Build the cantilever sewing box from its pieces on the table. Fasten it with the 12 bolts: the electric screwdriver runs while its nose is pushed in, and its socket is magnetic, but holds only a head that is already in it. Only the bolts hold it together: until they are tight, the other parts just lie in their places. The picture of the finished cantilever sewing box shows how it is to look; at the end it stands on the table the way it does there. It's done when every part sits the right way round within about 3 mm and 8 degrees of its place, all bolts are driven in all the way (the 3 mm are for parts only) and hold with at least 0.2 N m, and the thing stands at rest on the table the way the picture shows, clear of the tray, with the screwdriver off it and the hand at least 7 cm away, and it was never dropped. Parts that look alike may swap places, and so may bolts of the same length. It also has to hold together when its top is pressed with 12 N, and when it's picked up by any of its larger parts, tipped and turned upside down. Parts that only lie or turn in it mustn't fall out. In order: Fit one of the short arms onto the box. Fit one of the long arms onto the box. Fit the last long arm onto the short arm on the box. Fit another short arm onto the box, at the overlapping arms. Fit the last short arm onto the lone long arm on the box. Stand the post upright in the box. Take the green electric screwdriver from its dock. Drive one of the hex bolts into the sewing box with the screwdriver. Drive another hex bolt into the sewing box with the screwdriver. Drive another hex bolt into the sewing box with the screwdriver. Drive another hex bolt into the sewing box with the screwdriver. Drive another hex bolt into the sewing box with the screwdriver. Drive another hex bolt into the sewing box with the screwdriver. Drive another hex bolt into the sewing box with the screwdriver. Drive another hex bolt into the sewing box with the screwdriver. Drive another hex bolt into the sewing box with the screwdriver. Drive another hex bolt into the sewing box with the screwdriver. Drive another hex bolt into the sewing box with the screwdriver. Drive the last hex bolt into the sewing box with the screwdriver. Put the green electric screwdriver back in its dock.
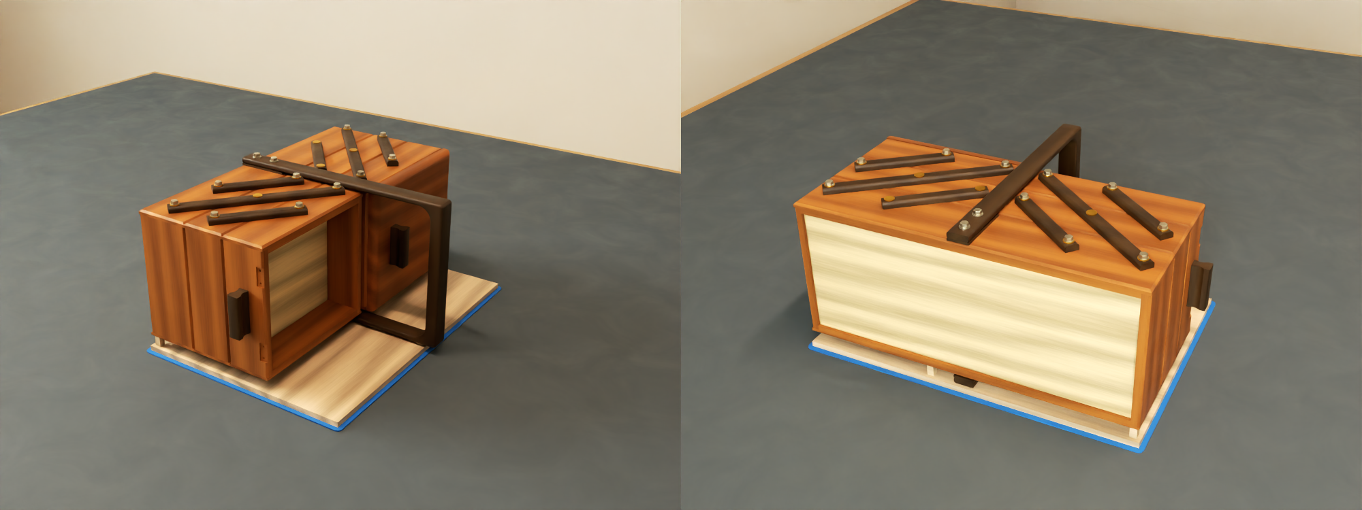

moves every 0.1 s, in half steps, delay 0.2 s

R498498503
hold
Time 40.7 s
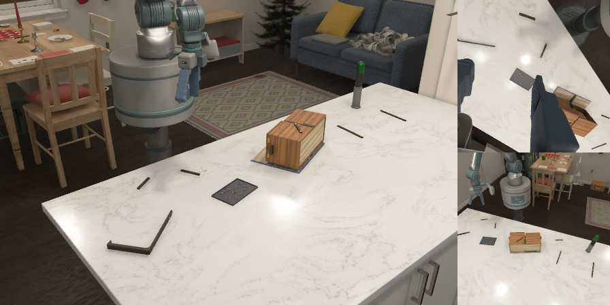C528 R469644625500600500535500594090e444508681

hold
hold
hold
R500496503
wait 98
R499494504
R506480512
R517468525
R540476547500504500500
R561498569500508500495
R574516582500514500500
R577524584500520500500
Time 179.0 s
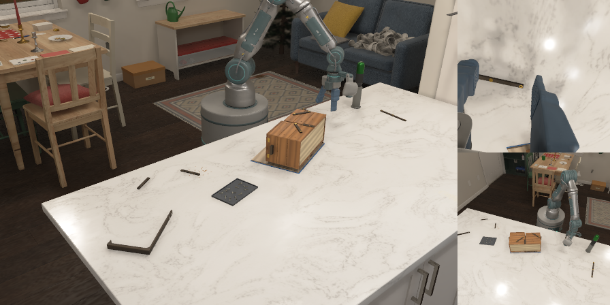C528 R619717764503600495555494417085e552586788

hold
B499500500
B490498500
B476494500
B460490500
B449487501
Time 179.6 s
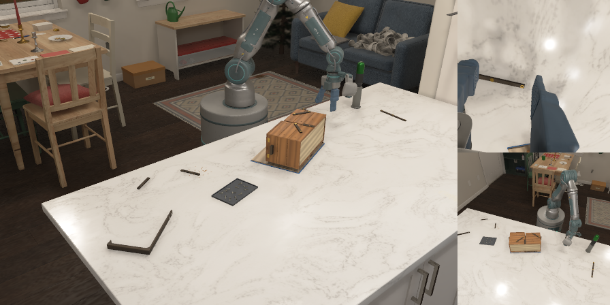C528 R615718765503600495555494417085e547585788

B443486501
B445487501
B452489500
B464491500
B480495500
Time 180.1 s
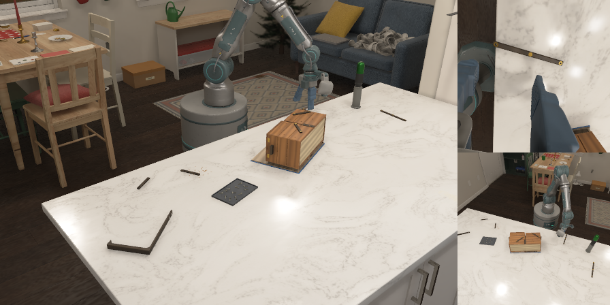C528 R588717768504600495555494417085e521586792

hold
hold
hold
hold
hold
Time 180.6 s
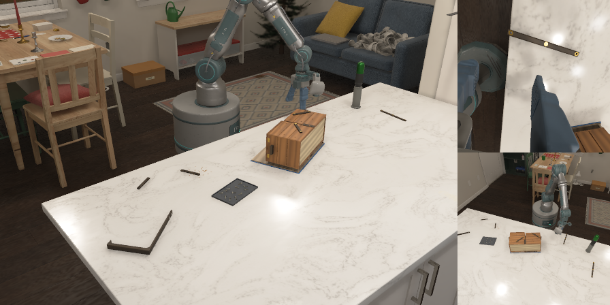C528 R583717769503600495555494417085e516586792

hold
hold
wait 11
R503498502
R517496507497500498500
R534494515492500494500
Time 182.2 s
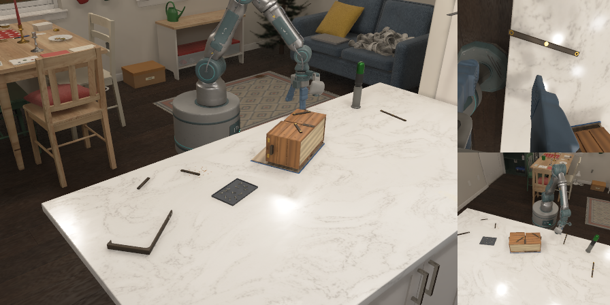C528 R583717769504600495555494417085e516586792

R551492522487500491500
R559492524484500491500
R561496522484500491500
R551502518487500491500
R532516511
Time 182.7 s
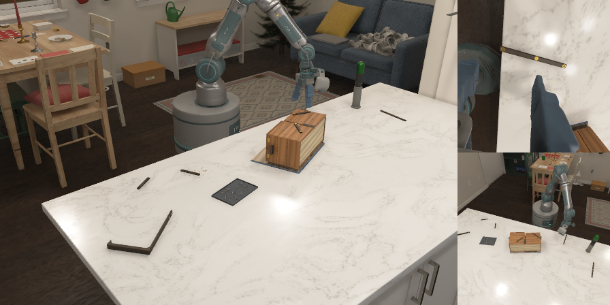C528 R594716773509599486555483418085e521588797

R512524504
hold
R497504500
hold
hold
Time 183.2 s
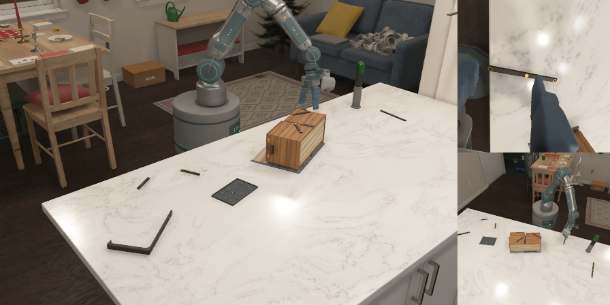C528 R600720775512598482554478419085e525590798

hold
R498498499
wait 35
R497502500498500499500
R494506501
R494508501
R496508502500498500500
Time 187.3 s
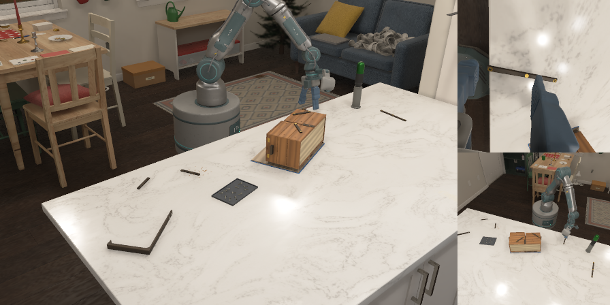C528 R600721775513597481554477419085e526590798

R496508502
R494506501
R494506501
R497506500
R497508500
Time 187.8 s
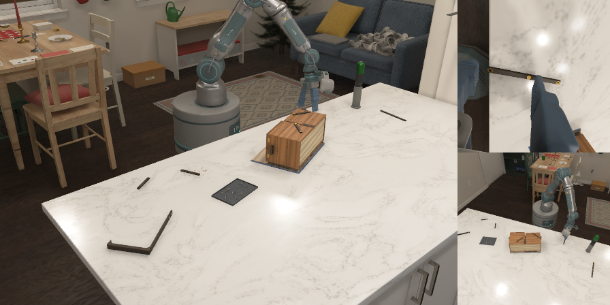C528 R599723775513597481555477419085e527590798

R498508499
R497508500
R498506499
R497504500
R497504500
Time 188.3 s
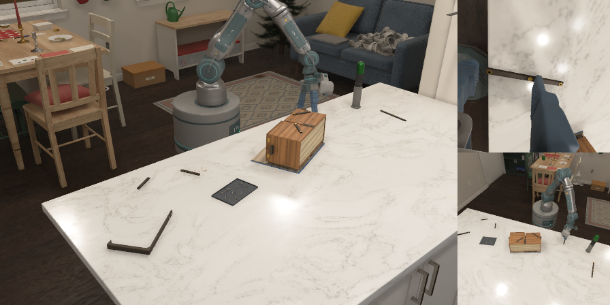C528 R599726775513597481554477419085e528592797

hold
R500502500
R498504499
R498498499
hold
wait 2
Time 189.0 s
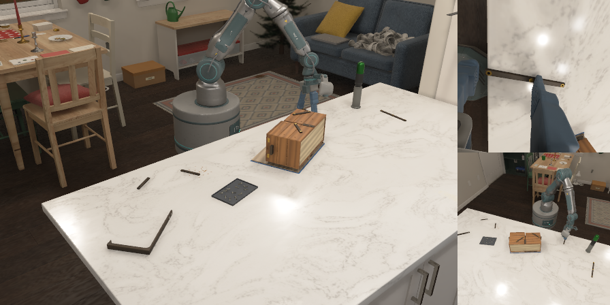C528 R599726775513597481555477419085e529592797

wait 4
R499498502
R496500505
R495500506498500499503
R495500504500500500503
R496500502500500500495
hold
hold
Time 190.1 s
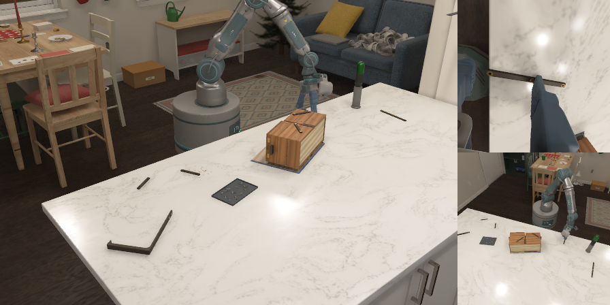C528 R599726776513597481555477419089e528592798

hold
R498500499500500500497
hold
R497500500500500500497
hold
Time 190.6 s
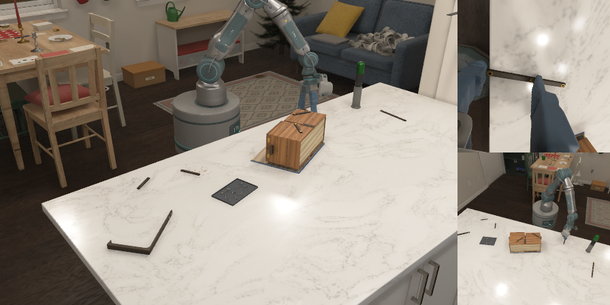C528 R599726776513597481554477419077e528592798

hold
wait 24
R498492499
R498474499500500497500
R498450496499500494500
R495426486498502489500
